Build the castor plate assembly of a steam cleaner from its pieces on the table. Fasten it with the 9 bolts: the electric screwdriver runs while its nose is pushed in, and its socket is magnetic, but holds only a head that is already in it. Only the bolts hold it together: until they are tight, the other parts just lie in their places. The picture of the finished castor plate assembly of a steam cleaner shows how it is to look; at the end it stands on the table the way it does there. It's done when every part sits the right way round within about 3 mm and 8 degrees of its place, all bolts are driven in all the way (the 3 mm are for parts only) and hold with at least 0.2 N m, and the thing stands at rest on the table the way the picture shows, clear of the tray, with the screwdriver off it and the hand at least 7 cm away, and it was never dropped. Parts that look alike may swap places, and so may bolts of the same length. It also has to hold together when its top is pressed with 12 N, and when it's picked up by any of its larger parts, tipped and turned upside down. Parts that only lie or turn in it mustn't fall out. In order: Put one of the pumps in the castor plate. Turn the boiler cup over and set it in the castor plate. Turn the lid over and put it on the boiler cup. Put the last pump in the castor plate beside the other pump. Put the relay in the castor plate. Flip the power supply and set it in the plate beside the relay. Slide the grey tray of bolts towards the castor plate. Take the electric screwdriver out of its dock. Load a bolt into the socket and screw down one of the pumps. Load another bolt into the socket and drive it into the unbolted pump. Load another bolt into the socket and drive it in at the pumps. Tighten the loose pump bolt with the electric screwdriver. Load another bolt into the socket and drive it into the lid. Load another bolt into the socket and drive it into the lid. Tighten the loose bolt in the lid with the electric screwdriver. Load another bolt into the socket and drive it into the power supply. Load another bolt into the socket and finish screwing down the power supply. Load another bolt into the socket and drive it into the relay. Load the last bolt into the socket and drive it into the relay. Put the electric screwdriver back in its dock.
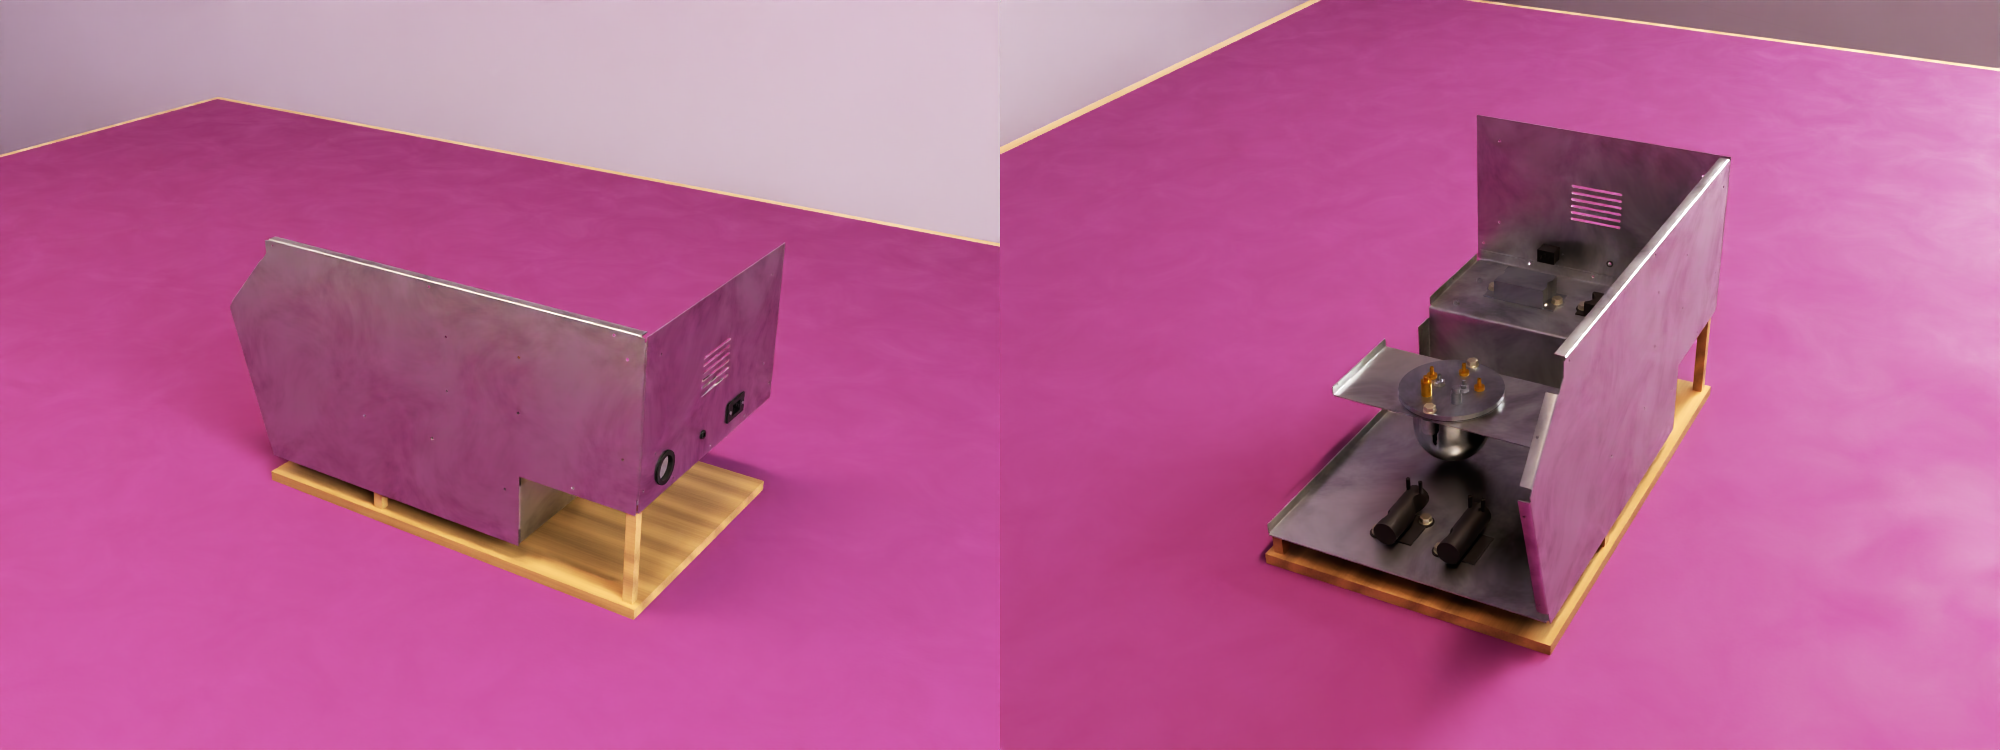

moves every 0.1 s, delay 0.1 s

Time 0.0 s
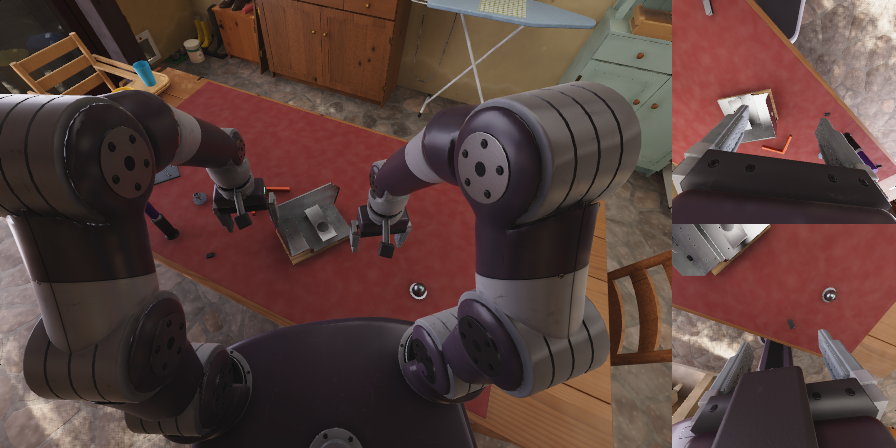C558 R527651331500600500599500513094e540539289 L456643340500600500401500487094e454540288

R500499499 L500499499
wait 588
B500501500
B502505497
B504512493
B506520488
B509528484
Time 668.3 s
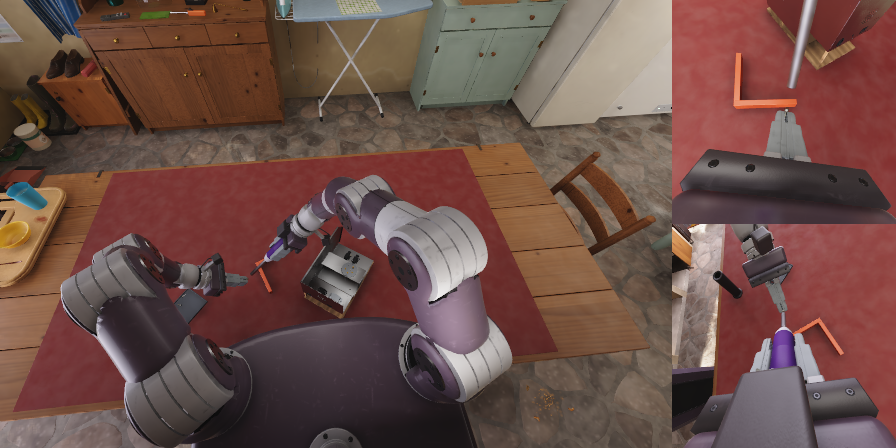C558 R457696348436574480492519598031e516599322 L428730339565573520529500404002e408624306

R501498499480523494500
R501498499480523494500
R501498499480523494500
R501498499480522494500
R501498499480523494500
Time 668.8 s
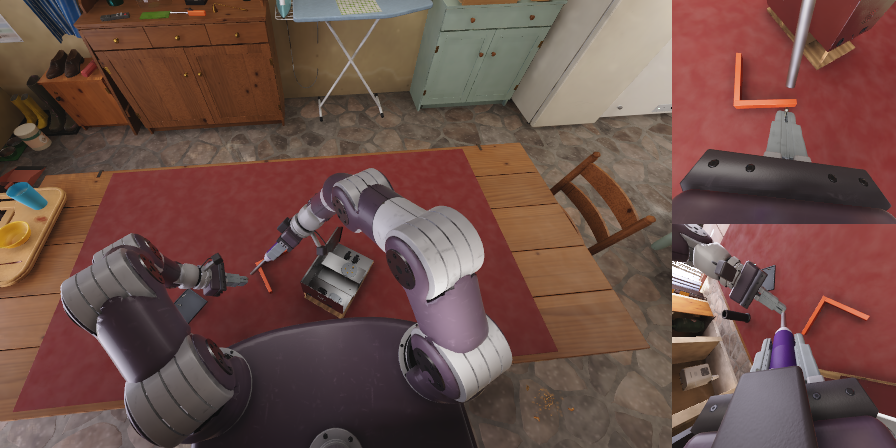C558 R457696348436574480534551579031e515598324 L428730339565573520529500404002e408624306

R501498499480523494500
R501498499480523494500
R501498498480523494500
R501498499481523494500
R501499499481523494500
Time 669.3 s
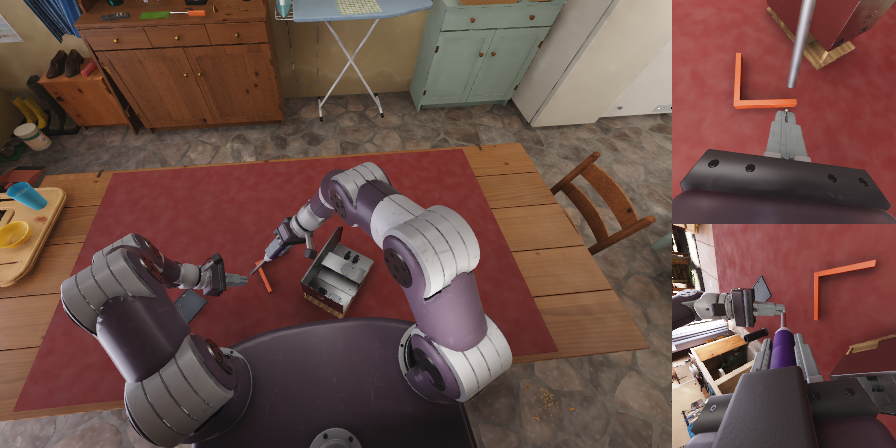C558 R456696348436574481566566535031e514596325 L428730339565573520529500404002e408624306

R501499498480523494500
R501499498480523494500
R501498499482521495500
R502498499486516496500
R502498499490511498500
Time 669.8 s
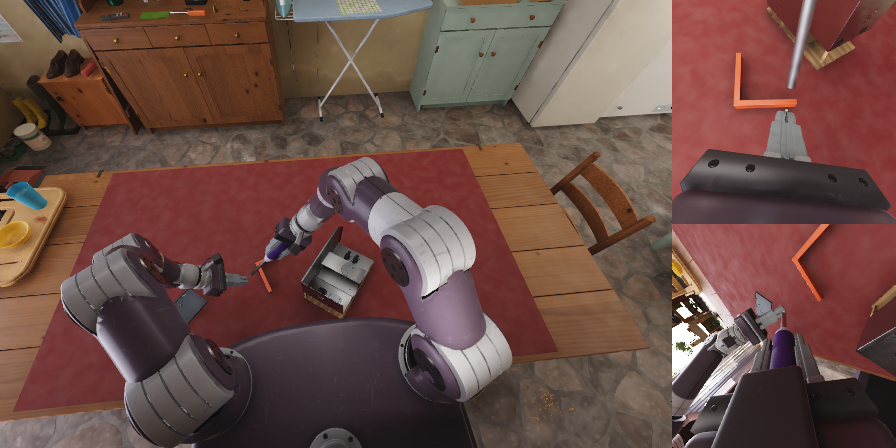C558 R456696348436574481577562484031e513594327 L428730339565573520529500404002e408624306

hold
R501499499499501500500
hold
R501498499500500500500
hold
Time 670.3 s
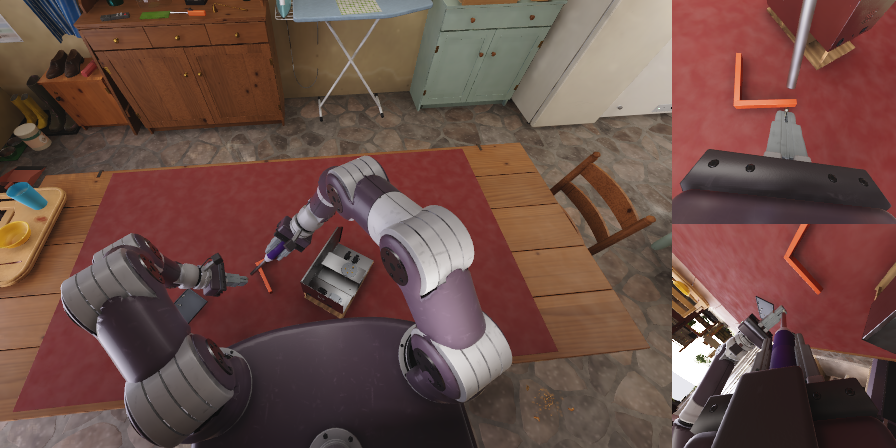C558 R456696348436574480576559475031e513595327 L428730339565573520529500404002e408624306

hold
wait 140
R501500498
R499502497
R497505496
R495507496
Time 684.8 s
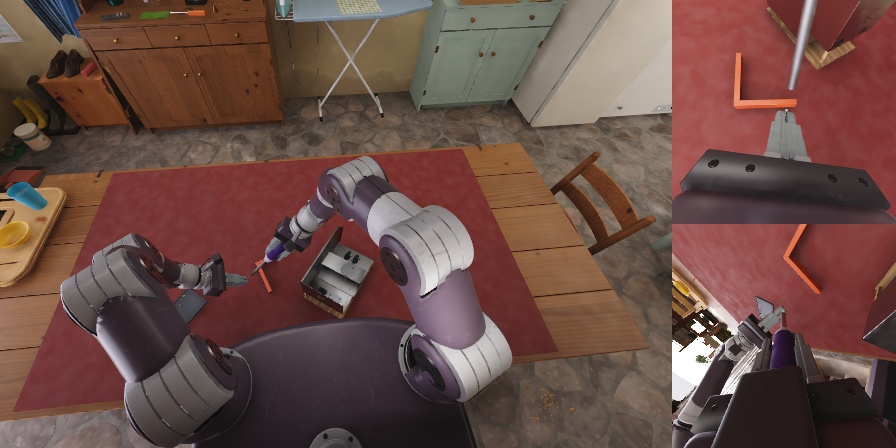C558 R456697347436574480576559475031e512596327 L428730339565573520529500404002e408624306

R494507496
R495505497
R497502499
R499501499
R500500499
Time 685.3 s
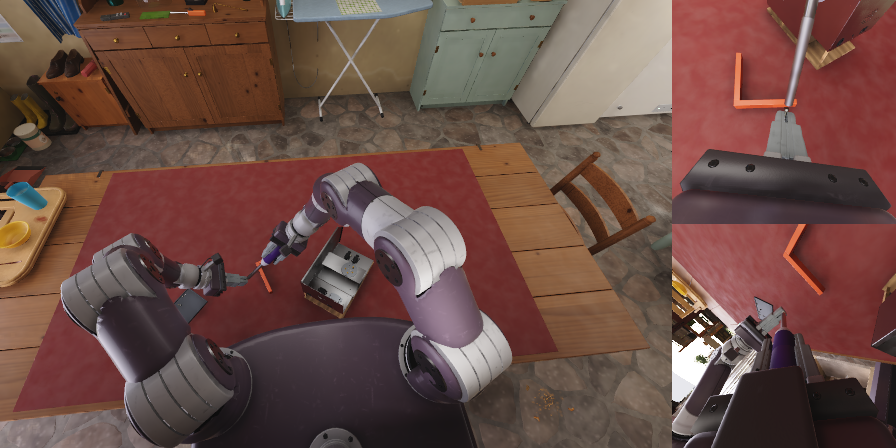C558 R453700346436574480576559475031e510599327 L428730339565573520529500404002e408624306

hold
hold
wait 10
R501499499
R501500499
R500500499
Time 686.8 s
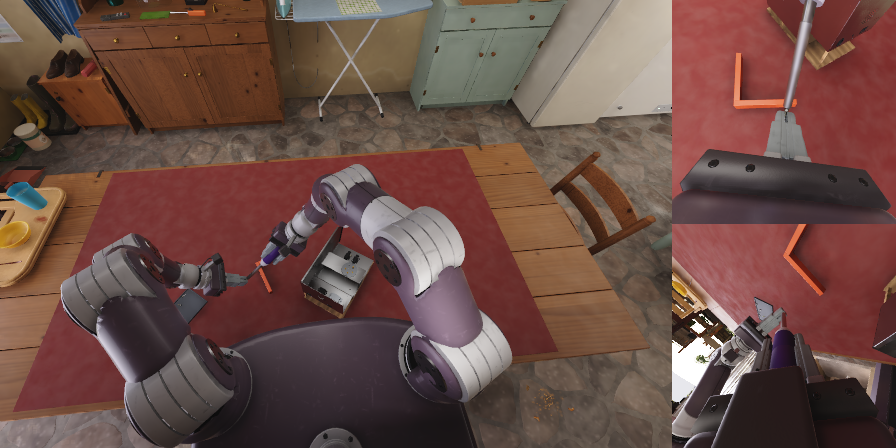C558 R453701346436574480576559475031e510599327 L428730339565573520529500404002e408624306

R500501499
R500501498
R500501498501499500500
R500500499504496501500
R501500499507492502500
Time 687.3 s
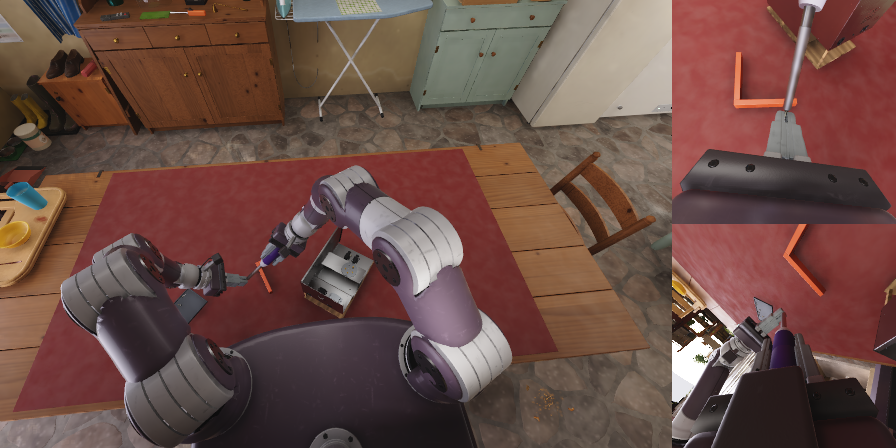C558 R452702346436574480577560478031e509600326 L428730339565573520530500404002e408624306

R501500499509491503500
R500500498509490503500
R499499498509490503500
R499499497509490503500
R500499497509490503500
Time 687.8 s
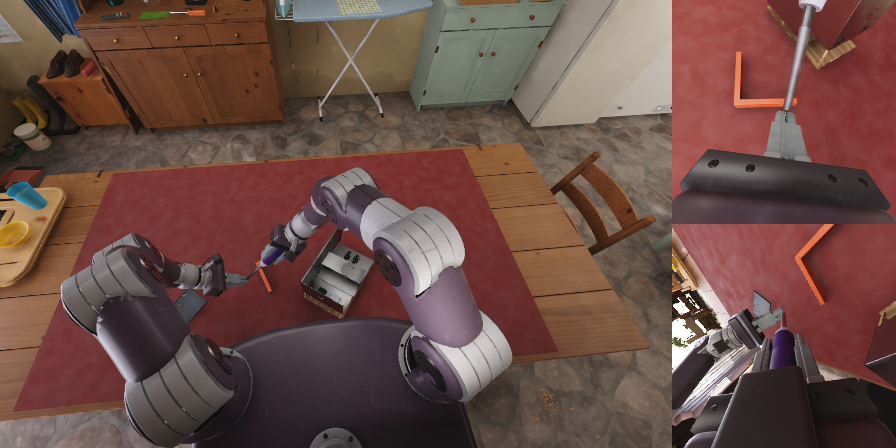C558 R452702346436574481576565501030e510600325 L428730339565573520530500404002e408624306

R501500497509490503500
R502501497508490504500
R502501499508489503500
R502501500508489503500
R501501500509490503500
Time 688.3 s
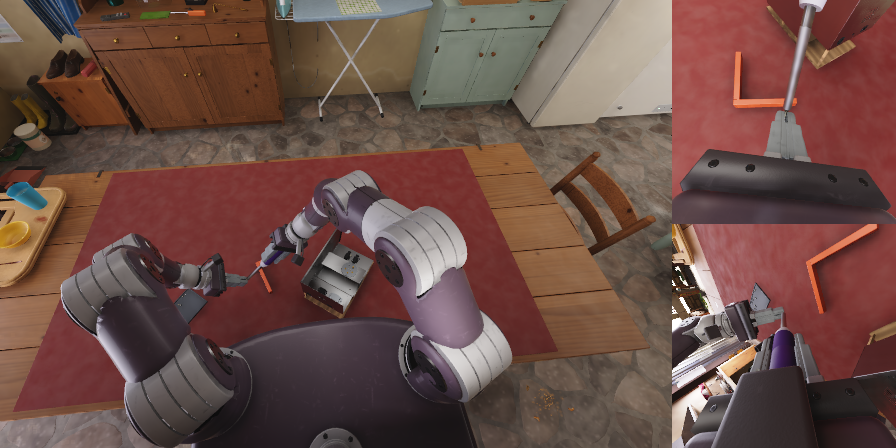C558 R453702346435574480569568525031e511602325 L428730339565573520530500404002e408624306

R500500500509490502500
R500499500509490502500
R500499499509490503500e498500501
R500499499510490503500
R499499499513486504500
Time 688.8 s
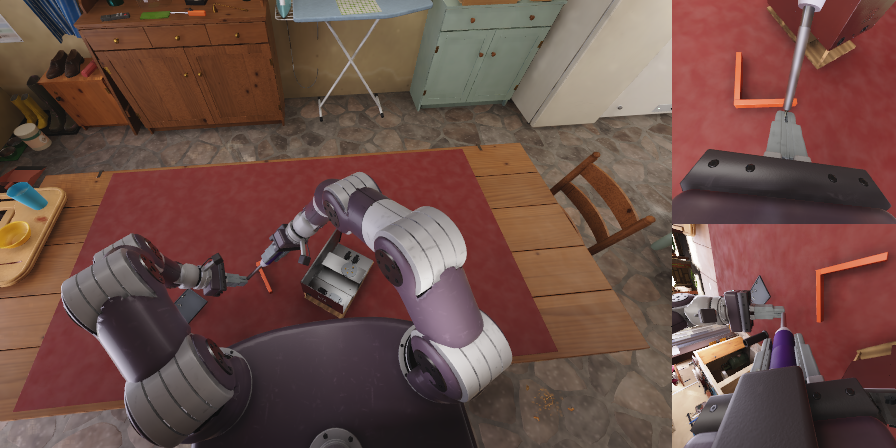C558 R452702346435574480560565547031e511602325 L428731339565573520530500404002e408625306

R500499498516482505500
R500499498518481506500
R502499498518480506500
R502499499517480506500
R502500499517480506500
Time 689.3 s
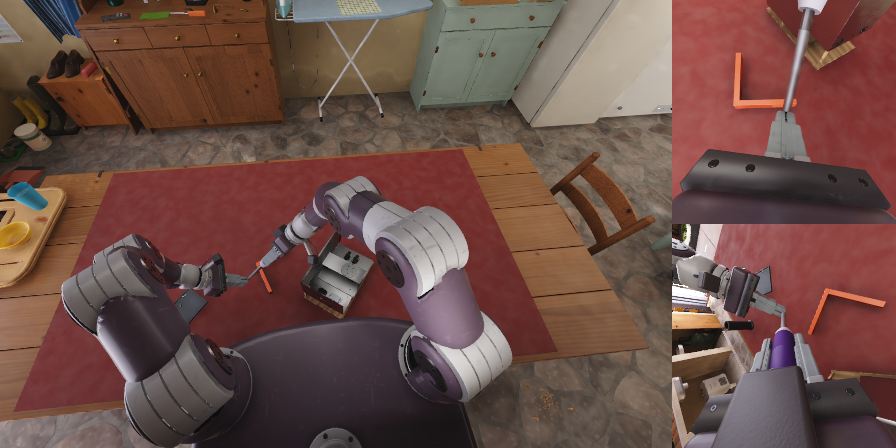C558 R452703346435574481532549581031e512604323 L428731339565573520530500404002e408625306

R501499500517480506500
R501499500517480506500
R501498500517481505500
R501498499517481506500
R500498499518480505500
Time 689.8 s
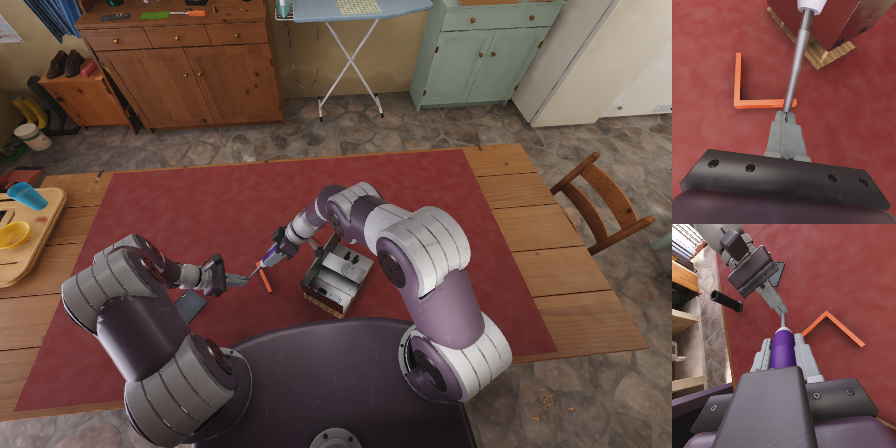C558 R452703346435574480495522597031e513606322 L428731339565573520530500404002e408625306

R500498499516482505500
hold
R502499499501499501500
hold
hold
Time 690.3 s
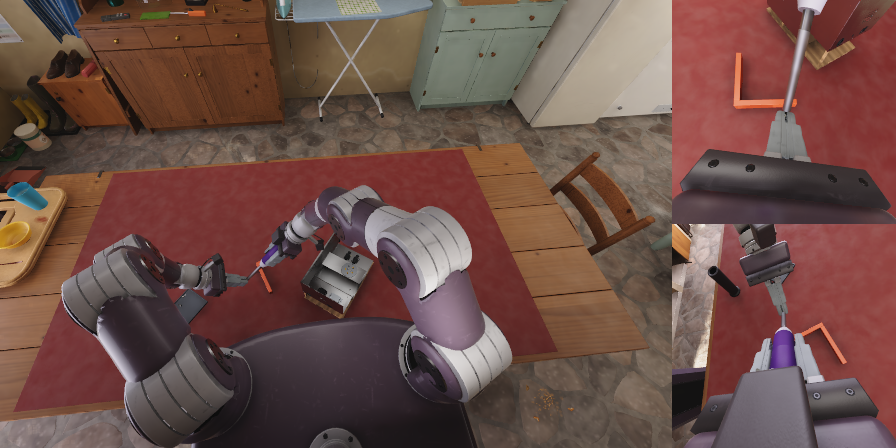C558 R452703346435574480480509598030e513607321 L428731339565573520529500404002e408625306

R501498499
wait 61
L501499499500500500515
L501499499500500500508
hold
hold
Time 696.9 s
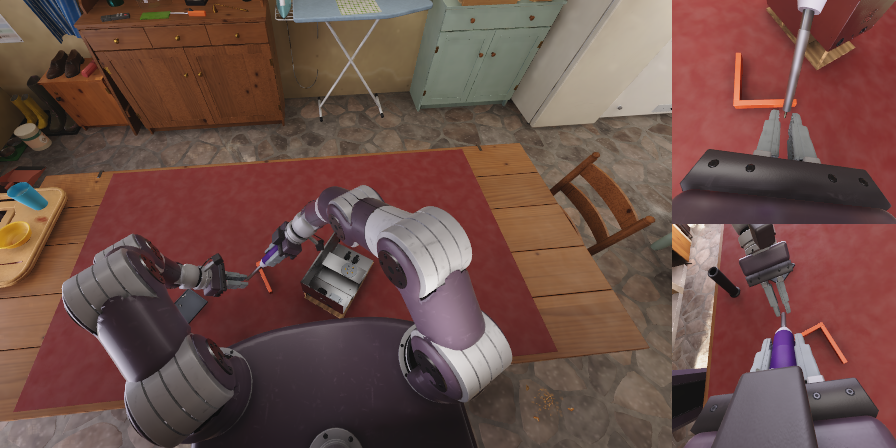C558 R452703346436574480480509598030e513606321 L428731339565573520529500404009e408625306

hold
R502497499
R504495500
R506490501 L500499498501502501500
R507485502 L497500497504505503500
R507475502 L493501495508511506500
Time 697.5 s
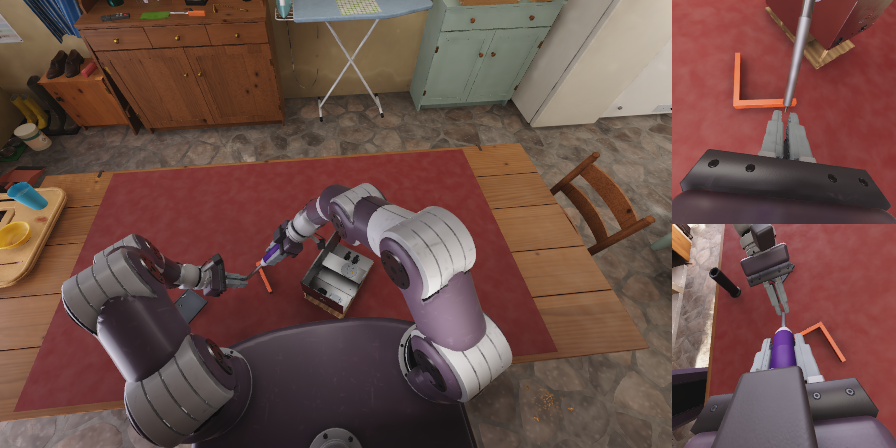C558 R454699347436574480480509598030e514603321 L427731338565574520526502404009e408625306

R507465501 L489502493511517508500
R506455501 L485502491515523510500
R504449500 L481503490518528512500
R508452501500500498500 L479504489520530514500
R515460503501500495500 L478504488520531514500
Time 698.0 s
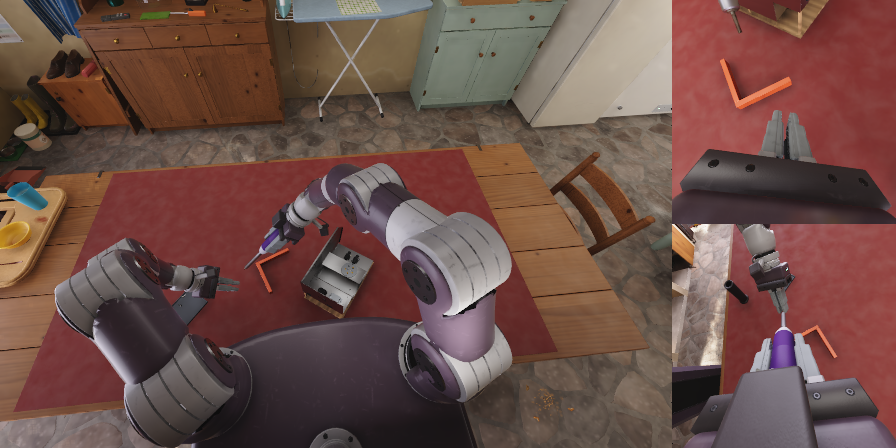C558 R457678348436575481481509598030e518586317 L419733334558580516482531407009e406625303

R528473508502500492500 L477504488519532513500
R541484512503500489500 L478504488518533513500
R550493514504500486500 L478504488517534513500
R554498515505501484500 L478504487516534513500
R556500516505501484500 L478504488515534512500
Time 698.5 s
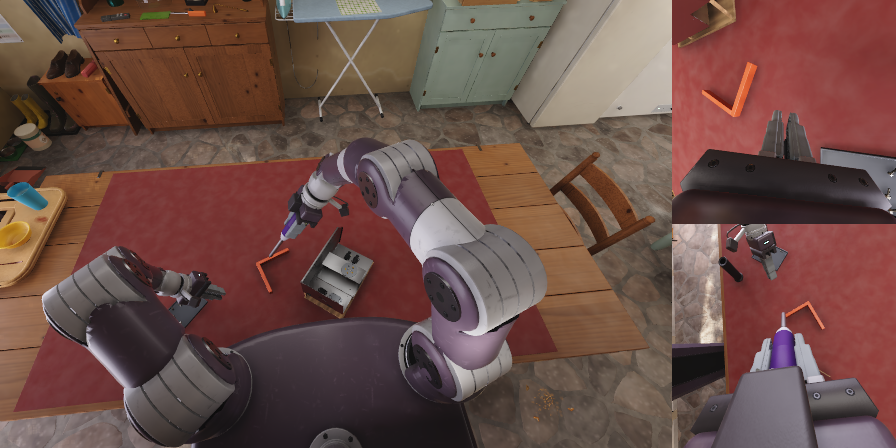C558 R477671354453587486483507598030e526574315 L406736328547587512428546448009e404625299

R557500516505501484500 L478503489515535512500
R558501516505500483500 L479503489514536512500
R559501517505500483500 L478504488513536512500
R558501517505501483500 L478504487511536511500
R557500517505501483500 L478503487510536510500
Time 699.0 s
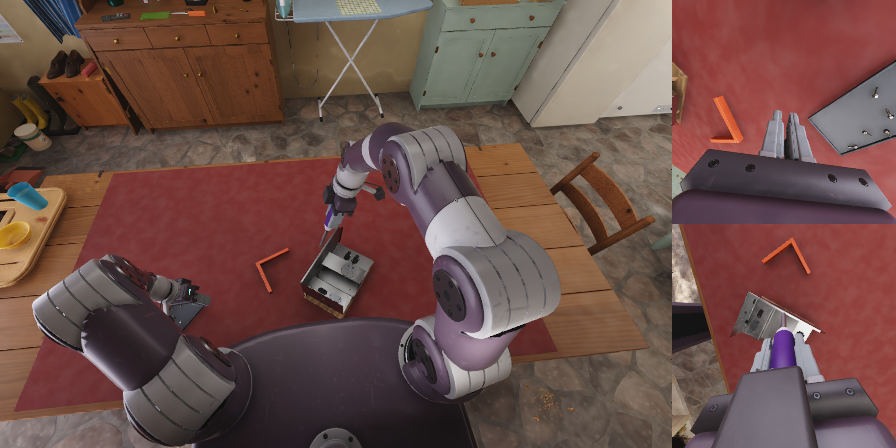C558 R506672363480598495486503599030e533569316 L394738322536593508407534514009e402625295

R550505513505501485500 L478503488510536510500
R541514510504501488500 L478504488509537510500
R529527507503500492500 L478504488508538510500
R519538505502500495500 L478504488507538509500e500506493
R511548503501500497500 L477503489506538509500
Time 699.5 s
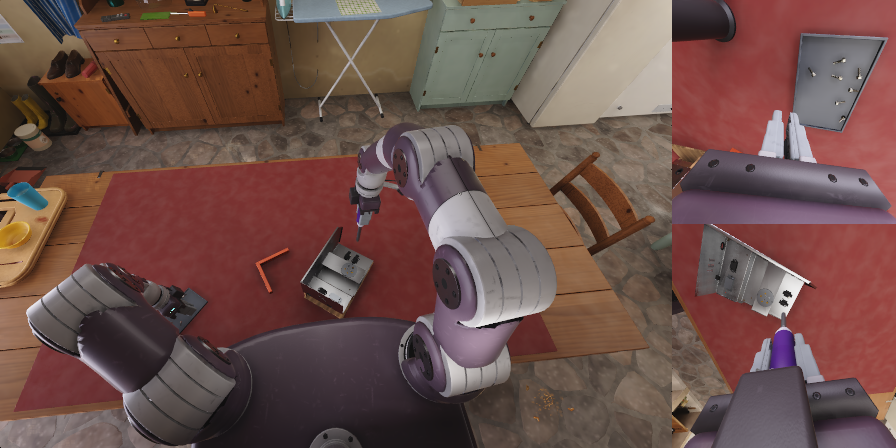C558 R524682368498600500487500599030e536575321 L382740317524597503434513574009e401627292

R505552502 L477502489505538508500
R501548501 L476502489504538508500
R500541499 L478505488503537507500
R500529498 L481505490503533507500
R501520497 L485506491503527506500
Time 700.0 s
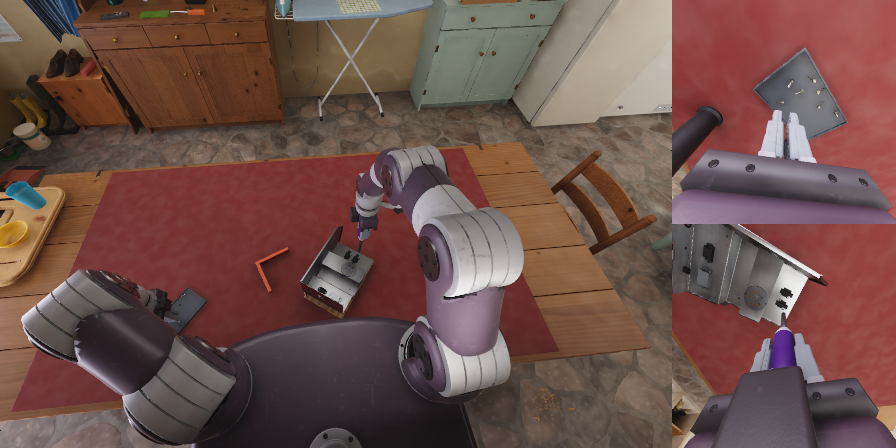C558 R525704369499600500487500599031e534590328 L371741311512599499494502600009e400629288

R501510497 L489504494502519505500
R501503499 L494503496501512503500
hold
hold
L501499500500500500500
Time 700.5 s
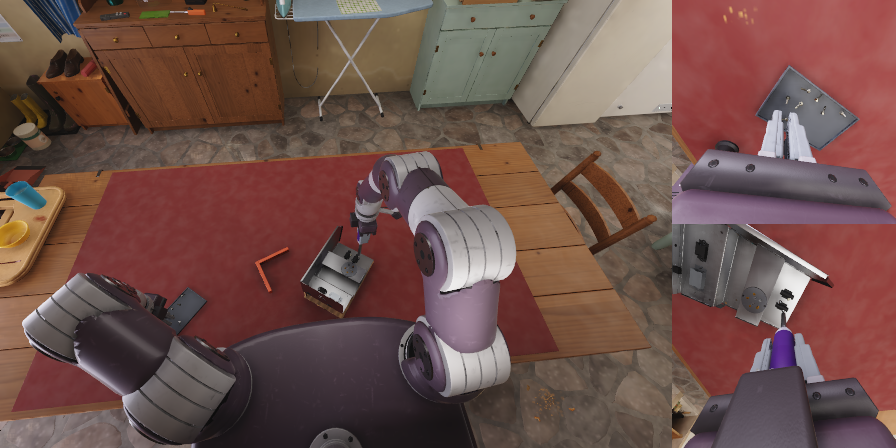C558 R525707369499600501487499599030e534593329 L367743310507600499513500599009e399631288

hold
L501499499
hold
hold
hold
hold
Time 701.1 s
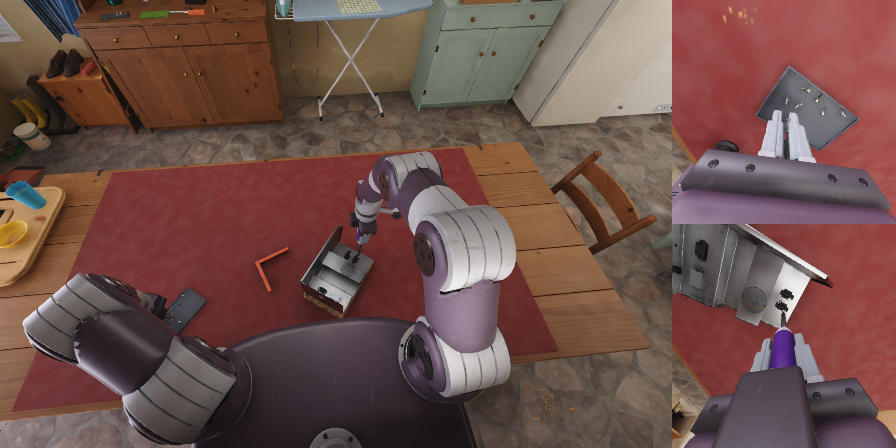C558 R525707369499600501487499599030e534592329 L367743310508600499514500599009e399631288

hold
hold
hold
hold
hold
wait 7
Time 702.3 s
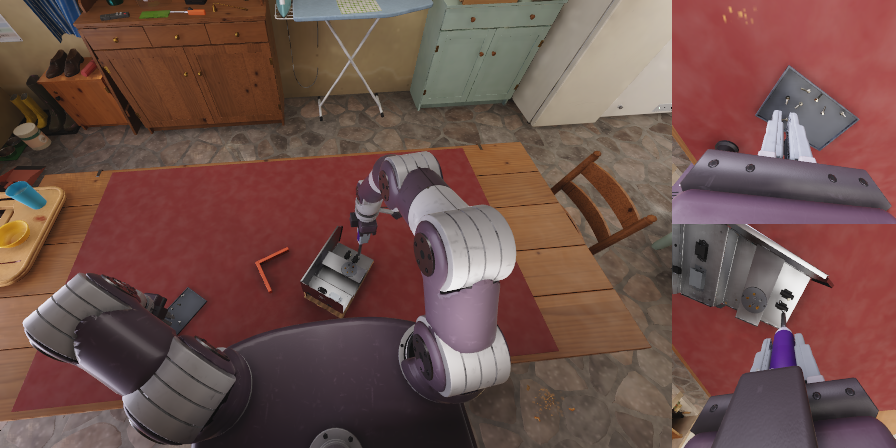C558 R525707369499600501487499599030e534593329 L367743310508600499514500599009e399631288

hold
hold
hold
hold
hold
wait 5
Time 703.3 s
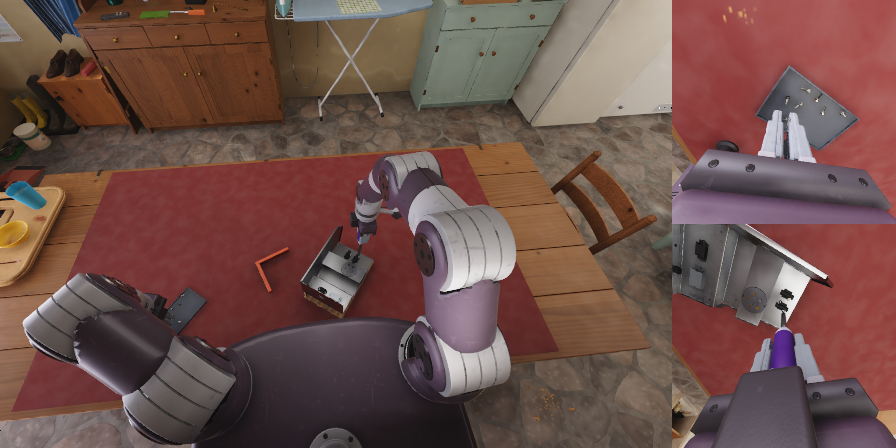C558 R525707369499600501487499599030e534593329 L367743310508600499514500599009e399631288

hold
hold
hold
hold
hold
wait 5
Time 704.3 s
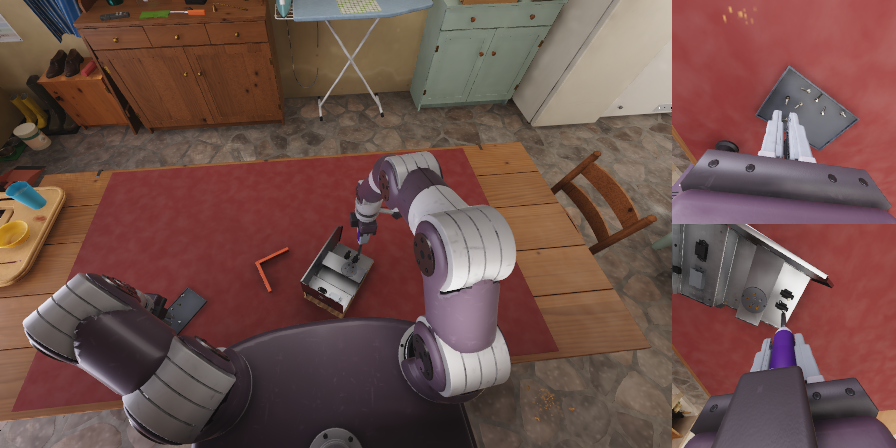C558 R525707369499600501487499599030e534593329 L367743310508600499514500599009e399631288

hold
hold
hold
hold
hold
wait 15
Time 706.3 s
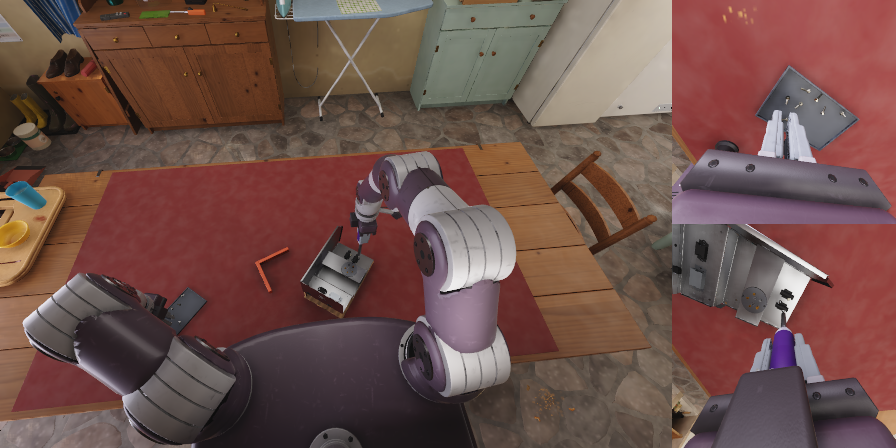C558 R525707369499600501487499599030e534593329 L367743310508600499514500599009e399631288

hold
hold
hold
hold
hold
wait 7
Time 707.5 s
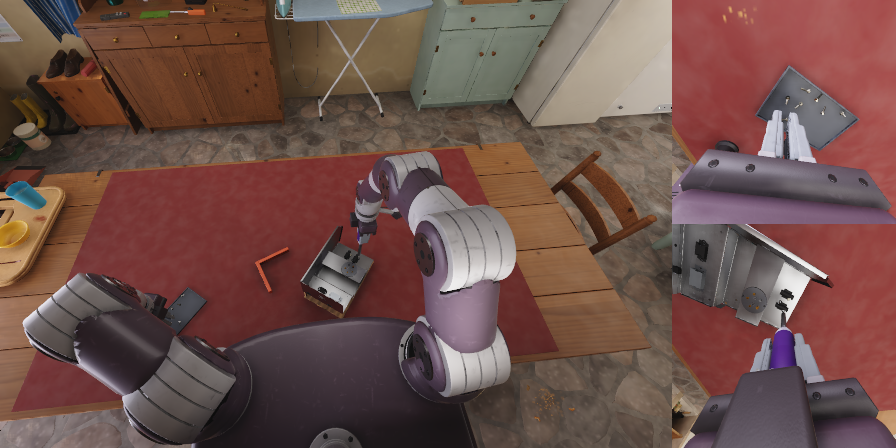C558 R525707369499600501487499599030e534593329 L367743310508600499514500599009e399631288

hold
hold
hold
hold
hold
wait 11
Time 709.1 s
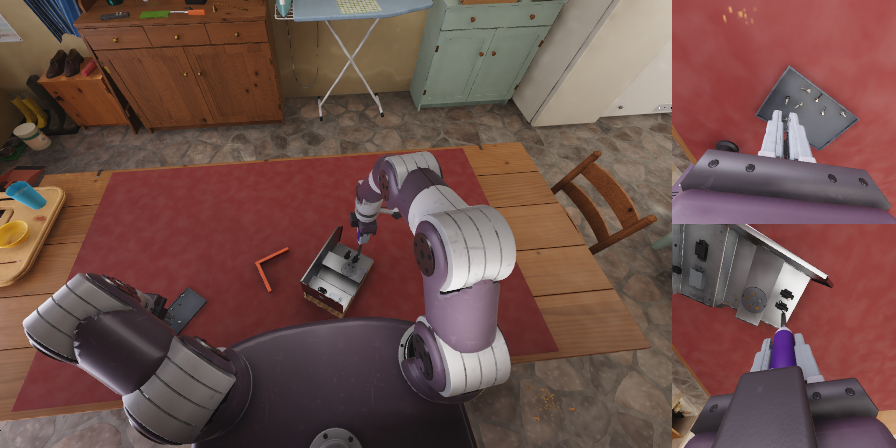C558 R525707369499600501487499599030e534593329 L367743310508600499514500599009e399631288

hold
hold
hold
hold
hold
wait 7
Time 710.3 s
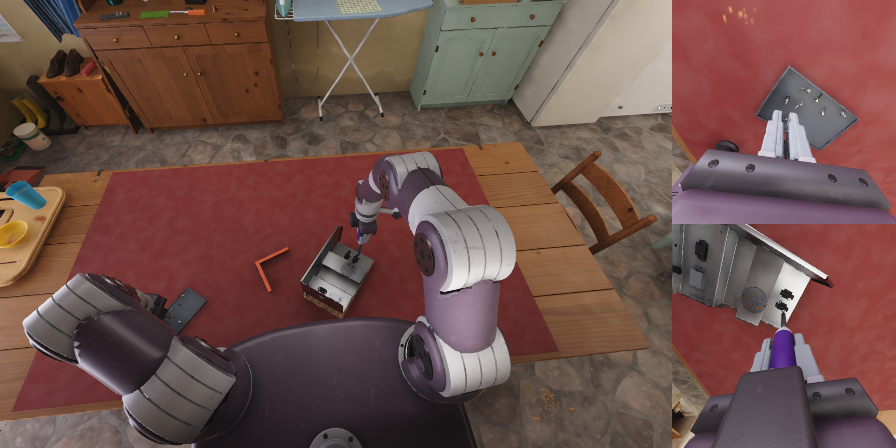C558 R525707369499600501487499599030e534593329 L367743310508600499514500599009e399631288

hold
hold
hold
hold
hold
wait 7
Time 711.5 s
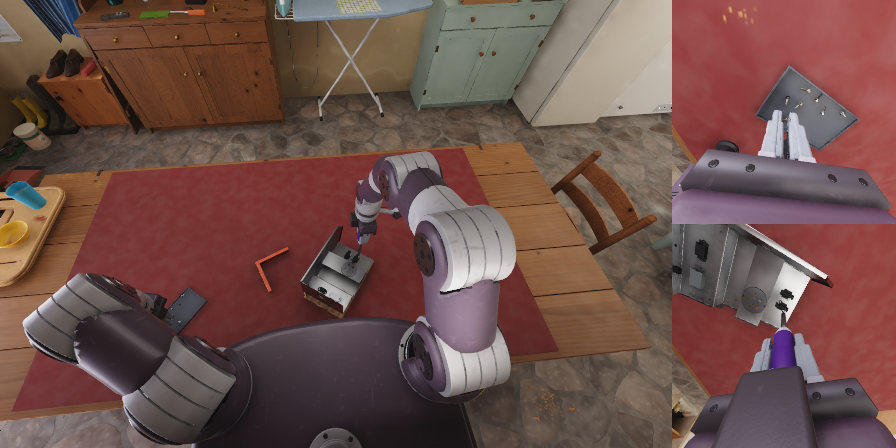C558 R525707369499600501487499599030e534593329 L367743310508600499514500599009e399631288

hold
hold
hold
hold
hold
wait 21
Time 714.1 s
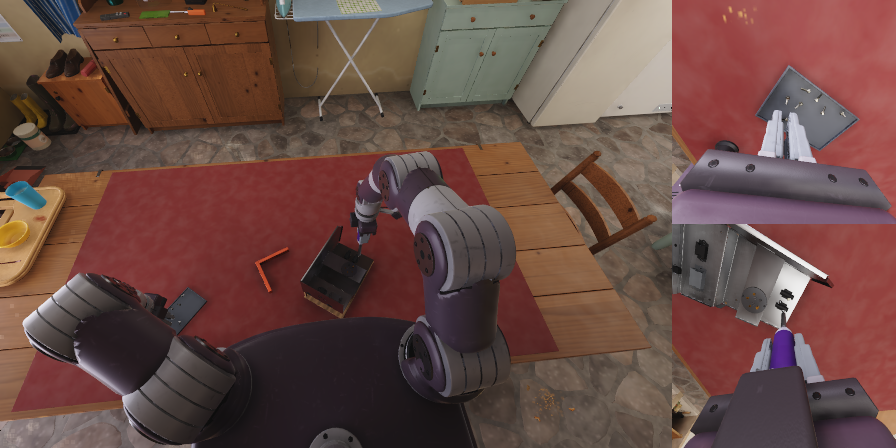C558 R525707369499600501487499599030e534593329 L367743310508600499514500599009e399631288

hold
hold
hold
hold
hold
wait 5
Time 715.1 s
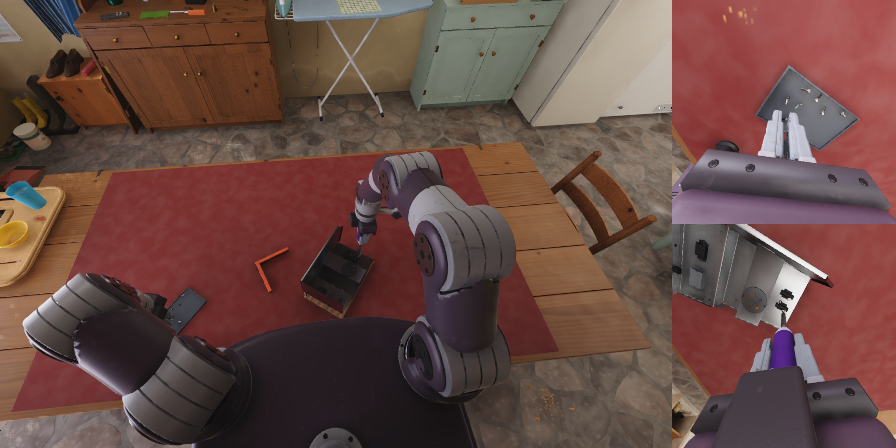C558 R525707369499600501487499599030e534593329 L367743310508600499514500599009e399631288

hold
hold
hold
hold
hold
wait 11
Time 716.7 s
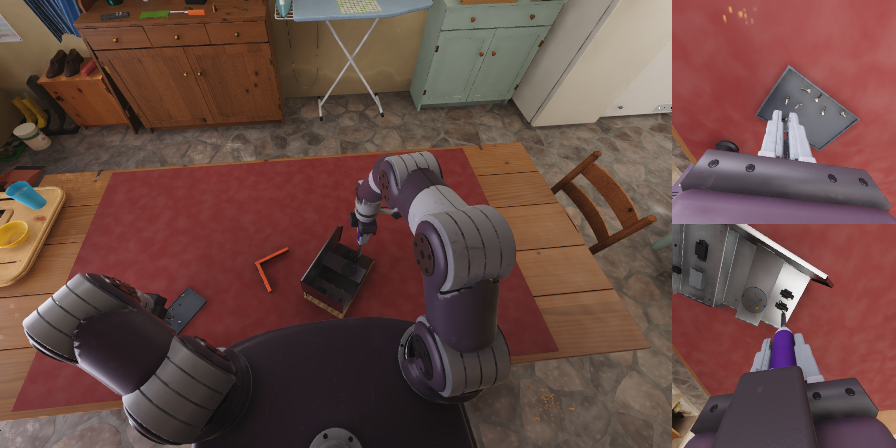C558 R525707369499600501487499599030e534593329 L367743310508600499514500599009e399631288

hold
hold
hold
hold
hold
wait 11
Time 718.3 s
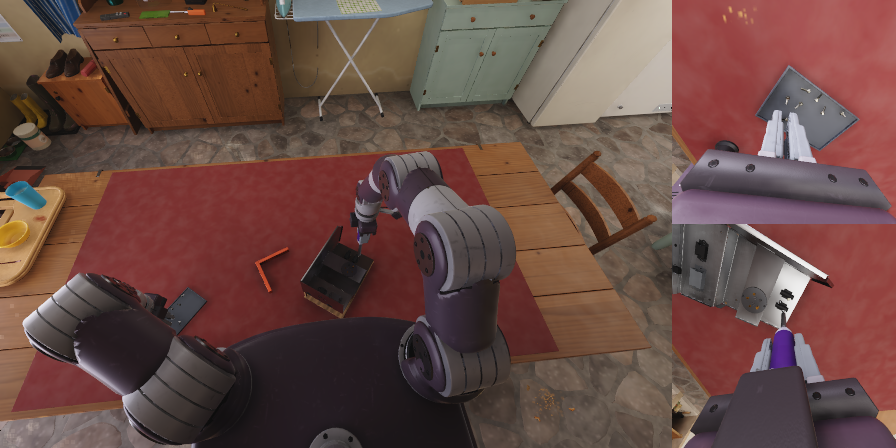C558 R525707369499600501487499599030e534593329 L367743310508600499514500599009e399631288

hold
hold
hold
hold
hold
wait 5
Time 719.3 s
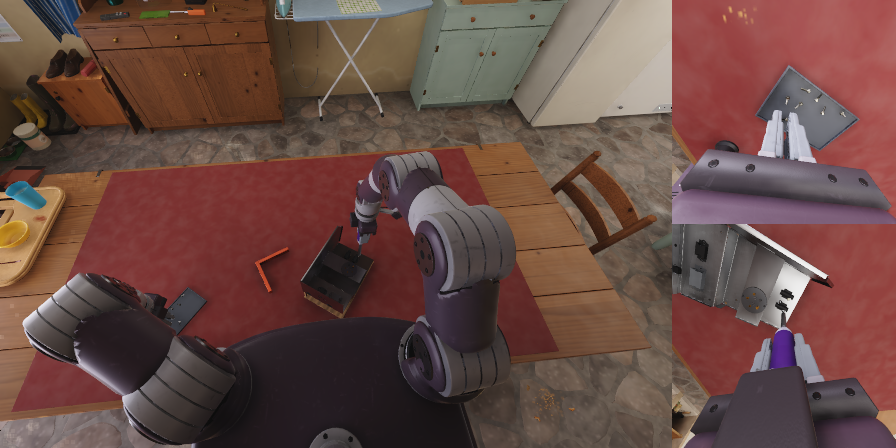C558 R525707369499600501487499599030e534593329 L367743310508600499514500599009e399631288

hold
hold
hold
hold
hold
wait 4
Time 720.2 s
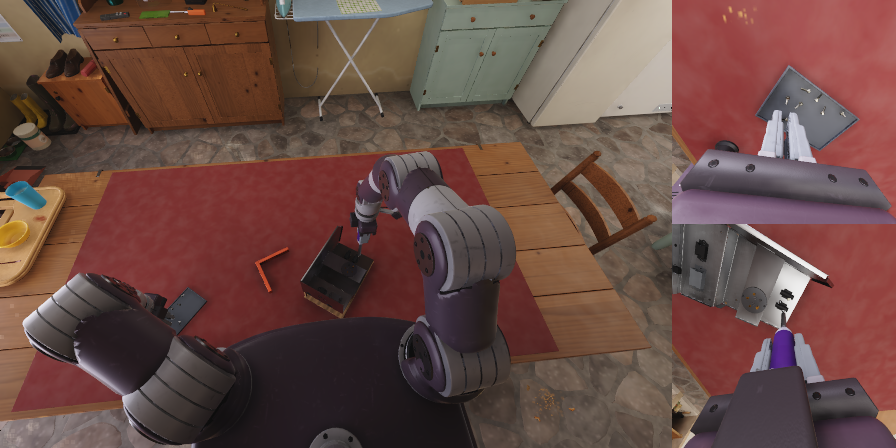C558 R525707369499600501487499599030e534593329 L367743310508600499514500599009e399631288

hold
hold
hold
hold
hold
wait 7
